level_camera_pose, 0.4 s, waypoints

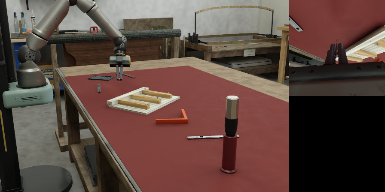R -144 413 1809, -2 82 -57, 100 2 0, 6. Base. Camera 496, 0 28 96, 100 2 0
R464603702498582443600502500006 B500500500

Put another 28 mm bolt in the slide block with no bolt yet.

R479603669505563422600502508000
